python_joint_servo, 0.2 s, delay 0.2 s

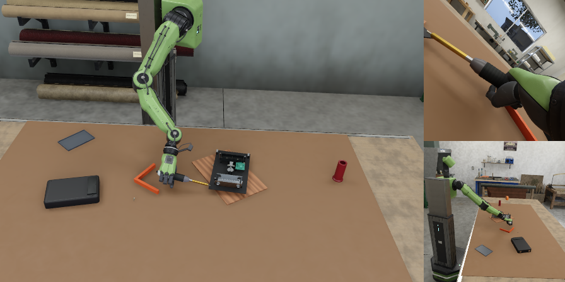R joints -21 58 66 -47 92, 264 -736 769, -7 -32 -94, 29 -91 29, 0, tips 35 64 103, 20 38 67, 5 37 67, -10 35 60. Torso joints 719. Base. Camera 792 -1859 1953, -23 77 -60, 95 32 4
arm.servo_j([-0.374, 1.019, 1.146, -0.822, 1.610])
arm.gripper.move(0.000)
arm.move_thumb(0.035, 0.064, 0.103)
arm.move_index(0.020, 0.038, 0.067)
arm.move_middle(0.005, 0.037, 0.067)
arm.move_ring(-0.010, 0.035, 0.060)
torso.move(0.719)
base.move(0.000, 0.000, 0.000)

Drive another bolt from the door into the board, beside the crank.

arm.servo_j([-0.366, 1.030, 1.159, -0.858, 1.606])
arm.move_thumb(0.034, 0.065, 0.102)
arm.move_index(0.020, 0.045, 0.058)
arm.move_middle(0.006, 0.046, 0.059)
arm.move_ring(-0.010, 0.045, 0.053)
